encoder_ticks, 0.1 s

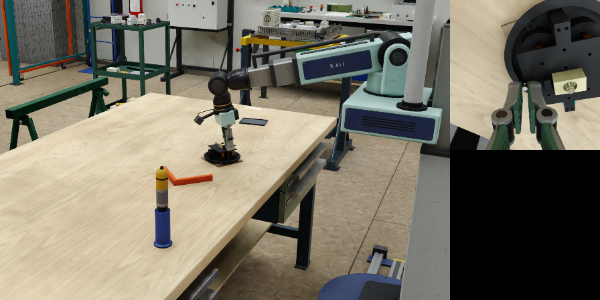R joints -19 77 56 56 -3 -88 -24, 543 160 827, -15 -10 -98, 68 -73 -3, 5. Torso joints 685. Base. Camera -200 1900 1488, 38 -86 -34, -91 -41 2
1829,2929,56,56,2016,1052,1778,5,685,0,0,2048

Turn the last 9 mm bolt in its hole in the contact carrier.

1829,2929,56,56,2015,1052,1779,0,685,0,0,2048
